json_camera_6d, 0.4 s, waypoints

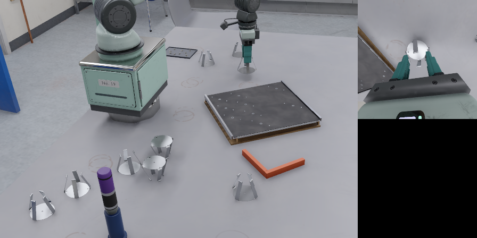R 269 -246 1735, 7 85 53, 1 -53 85, 43. Camera 812, -7 -85 -52
{"arm": {"position": [0.269, -0.246, 1.735], "rotation": [-0.997, 0.054, 0.049, 0.013, -0.529, 0.849], "gripper": 0.043}}

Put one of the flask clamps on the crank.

{"arm": {"position": [0.242, -0.210, 1.654], "rotation": [-0.904, 0.280, -0.322, -0.420, -0.454, 0.786], "gripper": 0.033}}
